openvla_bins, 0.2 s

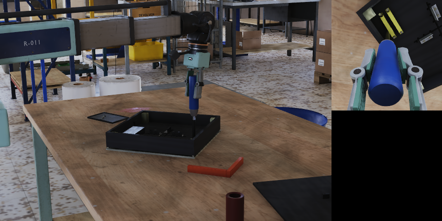R 89 -57 1789, -9 98 16, -61 -19 77, 31. Base. Camera 583, -2 -97 -25

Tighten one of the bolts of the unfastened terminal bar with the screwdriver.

128 128 128 128 128 128 57 128 128 128
